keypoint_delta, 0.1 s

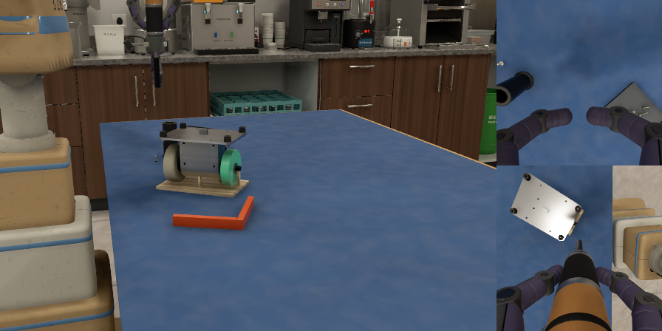R -204 21 1210, 0 100 0, -99 0 -16, 30, tips 0 -24 146, 0 23 146. L -263 208 1553, 0 100 0, -28 0 96, 13, tips 0 15 130, 0 -15 130. Base. Camera 1139, 0 27 96, 100 0 0

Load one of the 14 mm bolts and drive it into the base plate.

R502499498485500498514500502t500525489i500465482 L501500498499500505502500496t500500500i500500500 B500473500
